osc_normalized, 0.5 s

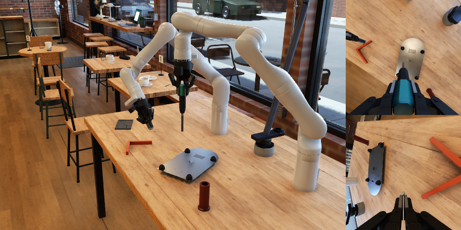R 485 -351 874, -12 64 -76, 41 -66 -63, 1. L 430 -89 1127, -1 0 -100, -61 79 1, 27. Camera 1146 1254 1576, -42 -84 -35, -90 44 0

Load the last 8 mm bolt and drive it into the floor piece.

[-0.084, 0.581, 0.024, 0.248, -0.524, 0.583, 1.00, 0.000, 0.000, 0.000, 0.000, 0.000, 0.000, 0.59]
